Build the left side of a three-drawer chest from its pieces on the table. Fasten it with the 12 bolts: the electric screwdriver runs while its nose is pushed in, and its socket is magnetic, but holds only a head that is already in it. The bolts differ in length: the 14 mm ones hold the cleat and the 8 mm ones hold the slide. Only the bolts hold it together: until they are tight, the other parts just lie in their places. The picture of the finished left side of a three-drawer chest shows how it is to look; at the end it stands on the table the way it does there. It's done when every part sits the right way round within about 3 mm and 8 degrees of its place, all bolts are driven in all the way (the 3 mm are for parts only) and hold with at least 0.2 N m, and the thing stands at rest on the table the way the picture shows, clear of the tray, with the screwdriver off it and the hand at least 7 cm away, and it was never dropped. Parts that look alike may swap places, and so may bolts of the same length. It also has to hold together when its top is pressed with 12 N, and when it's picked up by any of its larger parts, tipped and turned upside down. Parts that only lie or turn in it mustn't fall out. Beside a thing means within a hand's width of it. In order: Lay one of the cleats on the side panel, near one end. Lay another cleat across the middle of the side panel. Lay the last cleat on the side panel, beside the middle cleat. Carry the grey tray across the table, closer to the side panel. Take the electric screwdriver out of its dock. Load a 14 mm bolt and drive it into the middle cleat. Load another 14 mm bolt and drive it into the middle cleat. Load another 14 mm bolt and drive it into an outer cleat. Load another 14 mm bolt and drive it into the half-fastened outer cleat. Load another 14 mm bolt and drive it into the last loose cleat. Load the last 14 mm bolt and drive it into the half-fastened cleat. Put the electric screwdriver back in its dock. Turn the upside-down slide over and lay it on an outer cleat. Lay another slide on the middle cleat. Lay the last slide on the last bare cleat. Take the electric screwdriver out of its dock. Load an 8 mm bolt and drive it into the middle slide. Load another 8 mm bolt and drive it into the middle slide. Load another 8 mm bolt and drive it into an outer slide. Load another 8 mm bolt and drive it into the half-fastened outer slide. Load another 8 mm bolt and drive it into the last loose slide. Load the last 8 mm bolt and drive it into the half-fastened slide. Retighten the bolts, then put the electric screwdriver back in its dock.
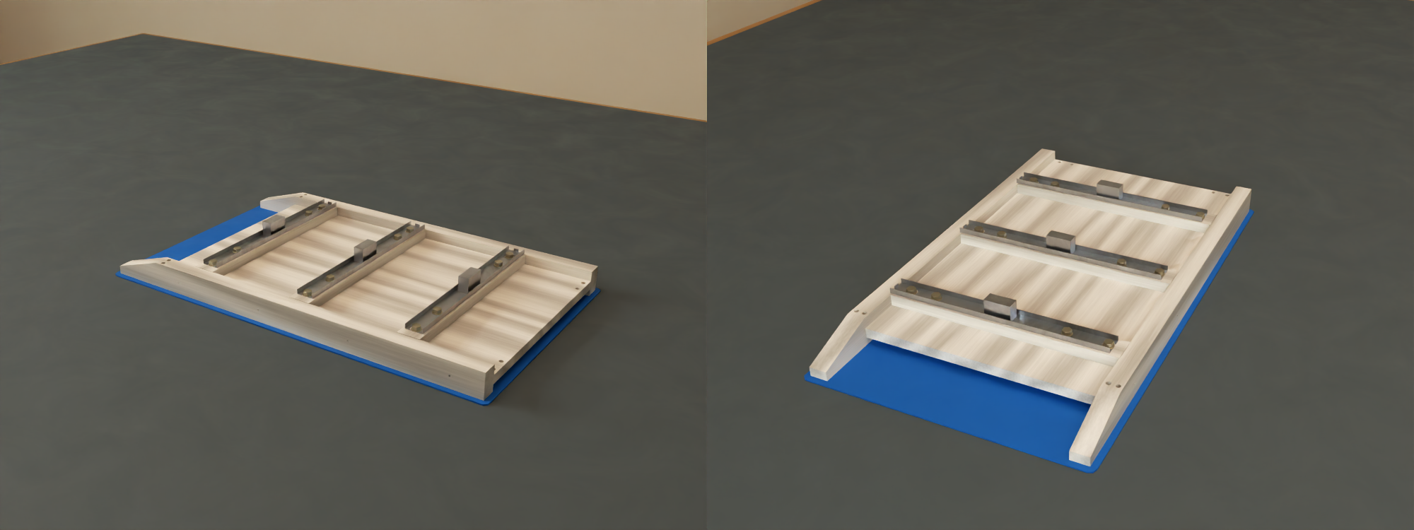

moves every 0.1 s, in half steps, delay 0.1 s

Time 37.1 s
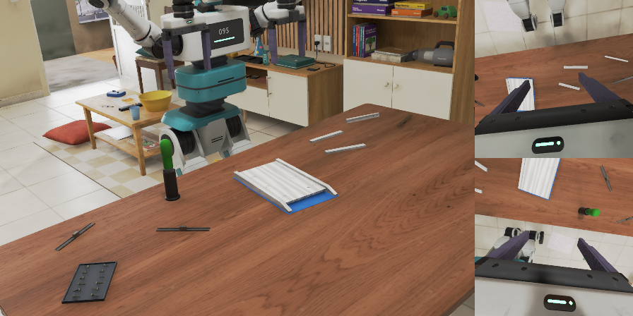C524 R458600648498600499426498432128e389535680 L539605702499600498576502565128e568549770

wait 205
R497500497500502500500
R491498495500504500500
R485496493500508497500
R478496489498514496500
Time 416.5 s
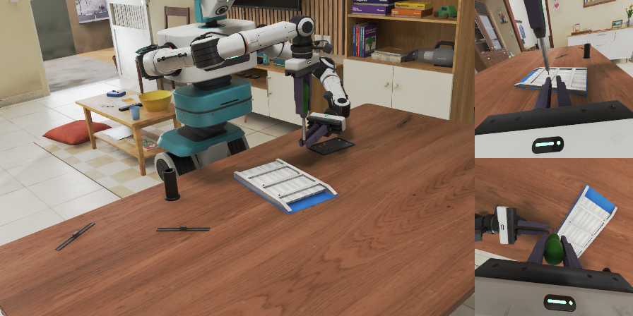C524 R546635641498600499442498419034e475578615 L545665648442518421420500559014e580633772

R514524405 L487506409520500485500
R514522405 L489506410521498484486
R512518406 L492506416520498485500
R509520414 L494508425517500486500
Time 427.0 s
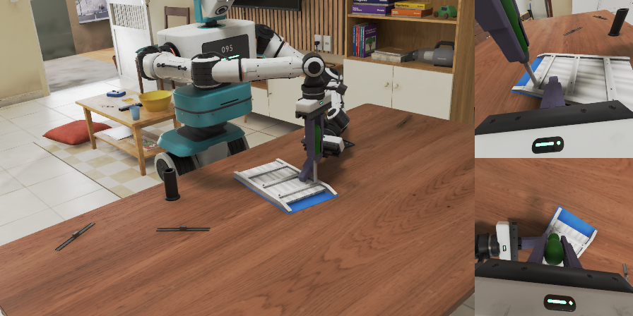C524 R550657605499600498442498419034e474591612 L539680612448546428419502559000e580636733

hold
hold
hold
R501508498
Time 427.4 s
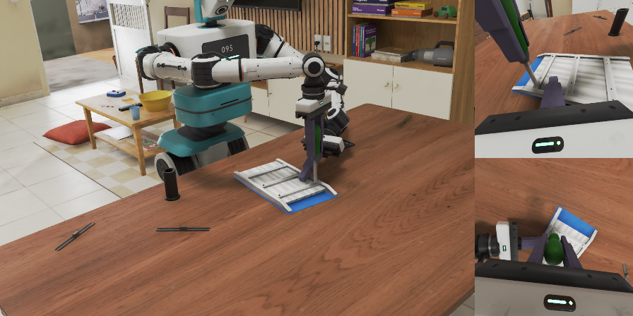C524 R550657605499600498442498419034e474591612 L539680612448546428419502559000e580636733

hold
hold
hold
hold
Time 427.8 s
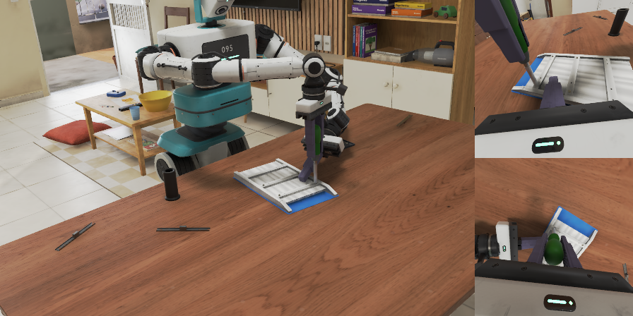C524 R551657604499600499442498419034e474591612 L539680612448546428419502559000e580636733

hold
hold
R500508500
hold
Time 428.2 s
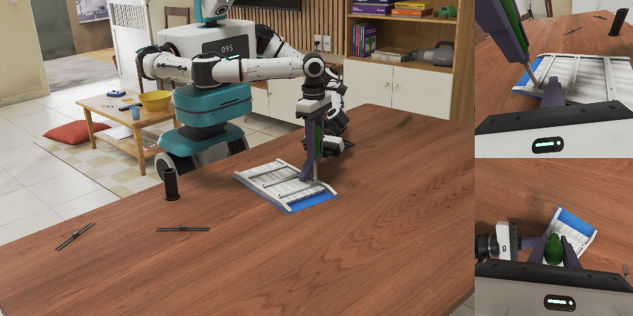C524 R551657604499600499442498419034e474591612 L539680612448546428419502559000e580636733

hold
hold
hold
hold
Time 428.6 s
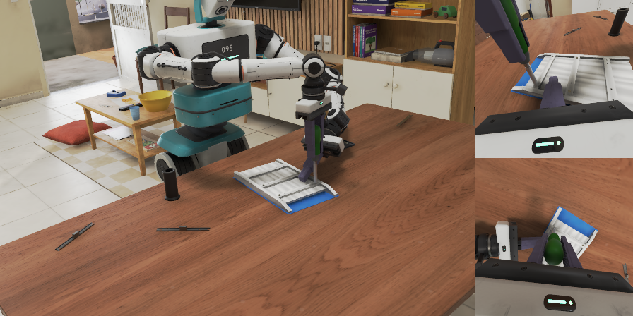C524 R551657605499600498442498419034e474591612 L539680612448546428419502559000e580636733

hold
R501508498
hold
hold
